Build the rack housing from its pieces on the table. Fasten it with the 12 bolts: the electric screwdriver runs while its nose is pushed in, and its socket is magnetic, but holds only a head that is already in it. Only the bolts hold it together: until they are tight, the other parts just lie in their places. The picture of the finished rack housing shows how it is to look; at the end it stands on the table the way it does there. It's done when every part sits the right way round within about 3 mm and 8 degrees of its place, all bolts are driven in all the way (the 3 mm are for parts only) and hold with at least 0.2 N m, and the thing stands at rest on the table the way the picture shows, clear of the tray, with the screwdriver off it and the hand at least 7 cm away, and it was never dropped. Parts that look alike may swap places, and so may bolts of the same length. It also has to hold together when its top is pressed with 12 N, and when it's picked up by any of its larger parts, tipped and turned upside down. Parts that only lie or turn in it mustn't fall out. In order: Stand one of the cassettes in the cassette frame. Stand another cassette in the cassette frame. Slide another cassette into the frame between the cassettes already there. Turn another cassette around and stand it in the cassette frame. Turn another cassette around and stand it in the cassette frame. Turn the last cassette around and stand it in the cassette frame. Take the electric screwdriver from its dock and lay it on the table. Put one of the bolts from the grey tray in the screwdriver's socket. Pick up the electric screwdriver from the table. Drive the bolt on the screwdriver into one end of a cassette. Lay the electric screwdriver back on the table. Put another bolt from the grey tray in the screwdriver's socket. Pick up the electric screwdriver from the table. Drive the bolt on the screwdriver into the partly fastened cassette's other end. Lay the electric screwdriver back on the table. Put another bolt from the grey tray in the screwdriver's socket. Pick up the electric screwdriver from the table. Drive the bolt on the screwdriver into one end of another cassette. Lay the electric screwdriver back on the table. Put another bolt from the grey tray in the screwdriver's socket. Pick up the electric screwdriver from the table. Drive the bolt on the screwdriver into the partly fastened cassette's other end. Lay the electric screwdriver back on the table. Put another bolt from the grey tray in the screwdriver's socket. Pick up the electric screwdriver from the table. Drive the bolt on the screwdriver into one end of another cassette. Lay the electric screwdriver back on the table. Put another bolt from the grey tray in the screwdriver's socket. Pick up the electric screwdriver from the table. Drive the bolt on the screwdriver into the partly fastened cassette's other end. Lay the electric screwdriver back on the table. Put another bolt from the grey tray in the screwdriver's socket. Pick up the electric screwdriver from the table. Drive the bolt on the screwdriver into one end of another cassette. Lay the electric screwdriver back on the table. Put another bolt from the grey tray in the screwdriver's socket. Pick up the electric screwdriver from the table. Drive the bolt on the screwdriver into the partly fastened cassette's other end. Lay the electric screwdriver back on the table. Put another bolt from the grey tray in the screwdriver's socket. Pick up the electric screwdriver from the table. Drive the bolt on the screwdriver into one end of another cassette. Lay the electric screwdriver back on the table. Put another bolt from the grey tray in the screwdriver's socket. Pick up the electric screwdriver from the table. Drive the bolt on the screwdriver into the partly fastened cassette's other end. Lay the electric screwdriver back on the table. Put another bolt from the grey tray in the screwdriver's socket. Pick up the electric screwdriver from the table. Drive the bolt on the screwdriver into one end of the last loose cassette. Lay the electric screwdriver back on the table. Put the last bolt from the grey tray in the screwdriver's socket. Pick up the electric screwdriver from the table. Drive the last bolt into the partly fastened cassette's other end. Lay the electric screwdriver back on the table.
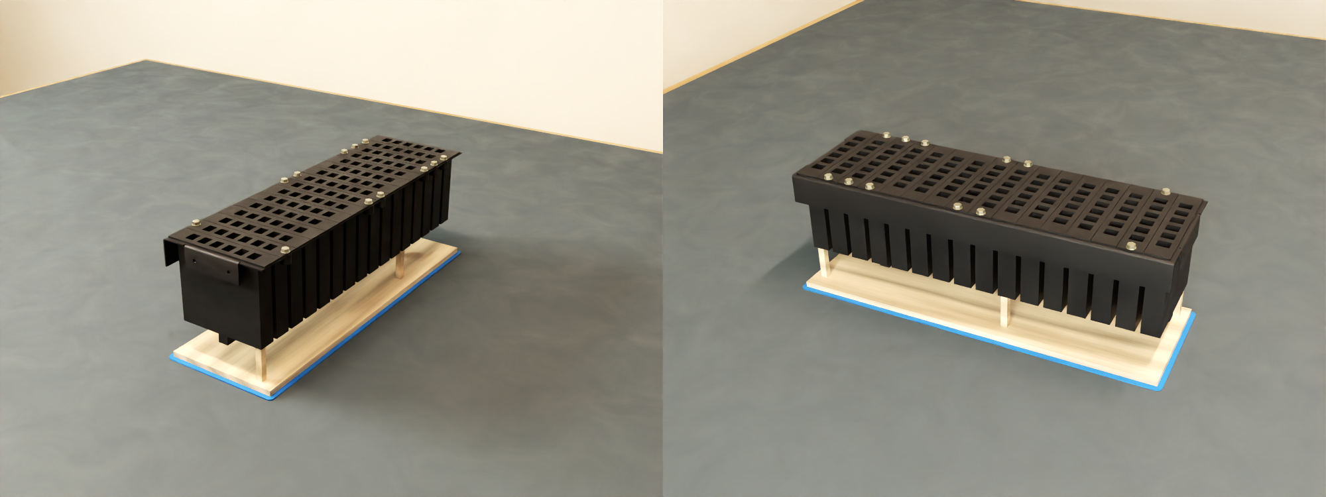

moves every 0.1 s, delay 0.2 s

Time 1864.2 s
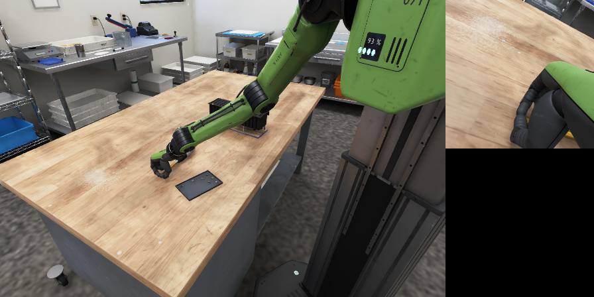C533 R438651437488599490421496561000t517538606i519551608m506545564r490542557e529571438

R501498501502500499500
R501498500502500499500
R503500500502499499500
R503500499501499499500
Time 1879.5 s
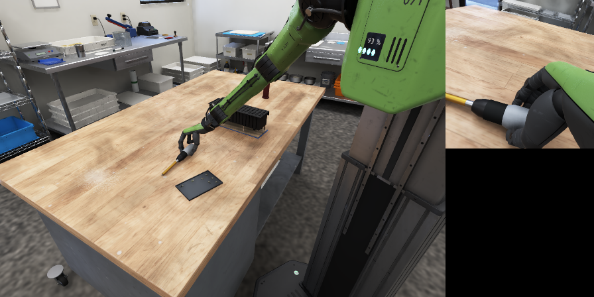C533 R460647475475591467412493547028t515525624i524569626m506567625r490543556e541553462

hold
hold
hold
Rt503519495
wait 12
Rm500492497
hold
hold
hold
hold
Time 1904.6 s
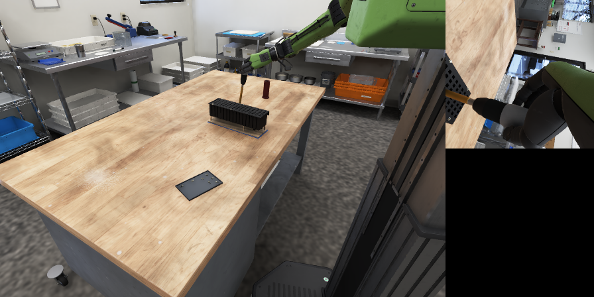C533 R526579550440549563427499432027t519525624i524569625m506565625r490543555e602513486

Rt500535486
hold
hold
hold
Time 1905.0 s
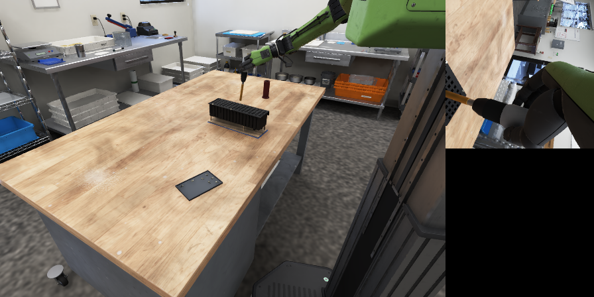C533 R526577550438549561429499429027t518525624i524568625m506565625r490543555e602511487

hold
Rt500535486
hold
hold
R500499500
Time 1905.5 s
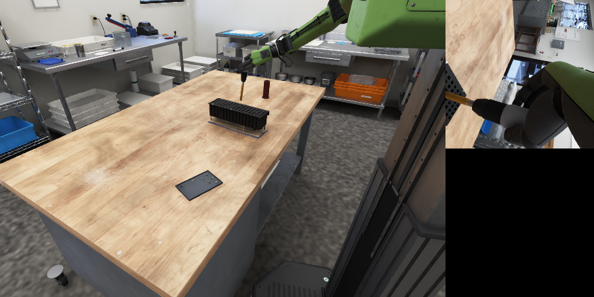C533 R526577550438549561429498429027t517525624i524568625m506566625r490543555e602511487

hold
hold
Rt500535486
hold
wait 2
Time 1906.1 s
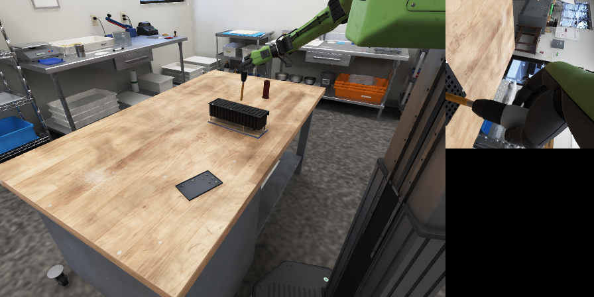C533 R526577550438549561429498429027t517525624i524568625m506566625r490543556e602511487

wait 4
Rt500535486
hold
hold
Ri498482495
hold
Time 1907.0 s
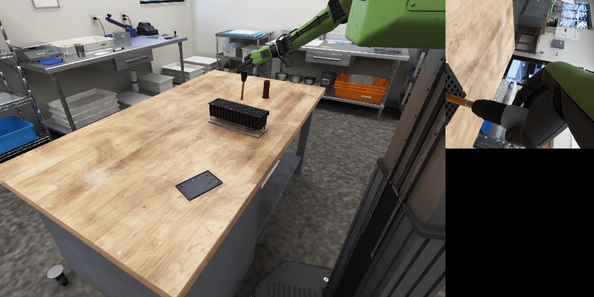C533 R526577550438549561429498429027t516525624i524568625m506566625r490543556e602511487

hold
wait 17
R500496500t499531488i498484495m500487494
R502490501498498500500t499529490i498485496m500489495
R504488501493499500500t498526491i498487497m500490496
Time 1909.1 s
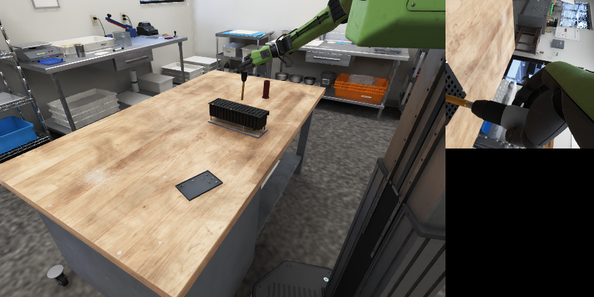C533 R526577550438549561429498429027t516525624i524568625m506566625r490543556e602511487

R505491501486503502500t499525492i498488497
R505493502482506504500t499525492i499489497m499491496
R506494501480507504500t500524493m499492497
R506495500480506504500t500523493i499490498
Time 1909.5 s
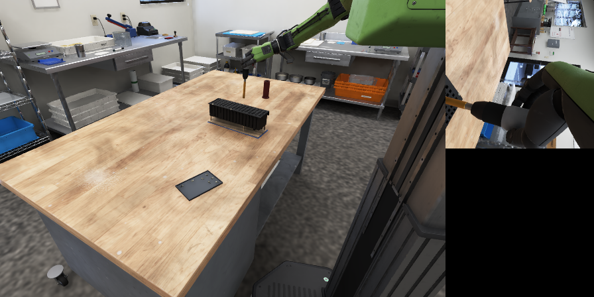C533 R528573550438555556429490430028t514524624i524567625m507566625r490543556e601509488

R506494500480506504500
R506494500481506504500i498491498
R505495499484505503500t500523493
R504496498487504503500
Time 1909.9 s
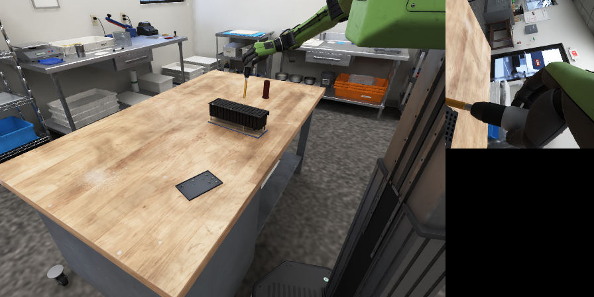C533 R530572550439566543424466444028t514524624i524567626m506566625r490543556e600510488

R503497499491503502500
R502498499495502501500
R501498499t501522493m500493497
hold
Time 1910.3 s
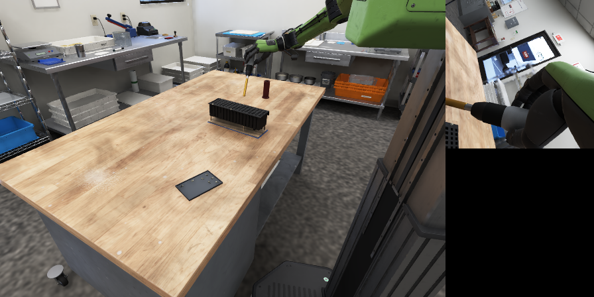C533 R532570549438571533423453457028t514524624i524567626m506566625r490543556e599511487

R500499499500500500500
hold
B500500501
R497499499 B500500507
